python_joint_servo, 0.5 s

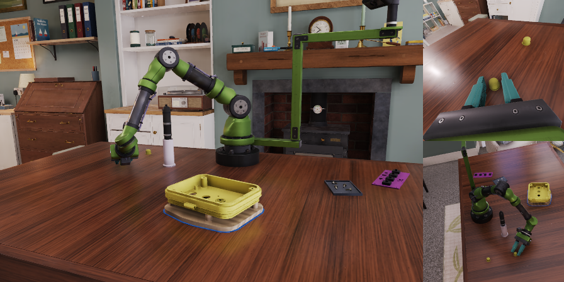R joints 52 51 14 103 -104 90 -53, 181 -403 22, -64 -59 -50, -67 74 0, 36. Camera 1210 401 343, -90 -38 -20, -38 92 -2
arm.servo_j([0.908, 0.895, 0.250, 1.793, -1.818, 1.565, -0.928])
arm.gripper.move(0.036)

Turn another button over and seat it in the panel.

arm.servo_j([0.908, 0.895, 0.250, 1.791, -1.815, 1.566, -0.936])
arm.gripper.move(0.021)
